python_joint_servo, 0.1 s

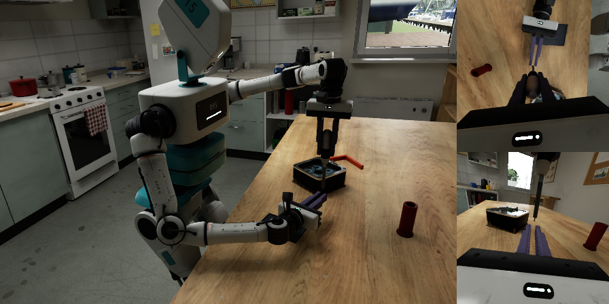R joints 25 20 -35 79 -63 48 -87, 528 41 80, 26 97 -3, 97 -26 0, 12. L joints 104 11 -85 65 99 -102 -31, 531 50 247, 0 -1 -100, -100 -5 0, 29. Torso joints 299. Base. Camera 707 -909 650, -45 80 -39, 88 47 -5
right.servo_j([0.441, 0.351, -0.604, 1.382, -1.103, 0.836, -1.525])
right.gripper.move(0.012)
left.servo_j([1.807, 0.191, -1.480, 1.132, 1.727, -1.788, -0.548])
left.gripper.move(0.029)
torso.move(0.299)
base.move(0.000, 0.000, 0.000)

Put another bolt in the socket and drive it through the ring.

right.servo_j([0.441, 0.352, -0.604, 1.383, -1.103, 0.835, -1.525])
left.servo_j([1.820, 0.187, -1.471, 1.121, 1.733, -1.805, -0.552])
left.gripper.move(0.000)
